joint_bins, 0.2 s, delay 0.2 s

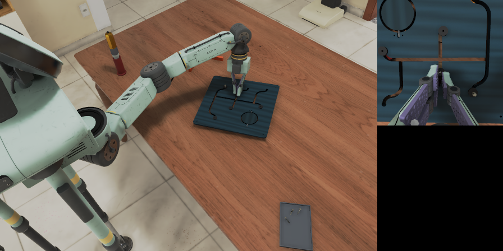R joints -33 85 72 53 -87 -108 126, 851 52 47, -18 -15 -97, -55 83 -2, 6. Torso joints 593. Base. Camera 178 -699 1014, 31 57 -76, 80 -58 -11

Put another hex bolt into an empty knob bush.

128 128 128 128 128 128 128 0 128 128 128 128
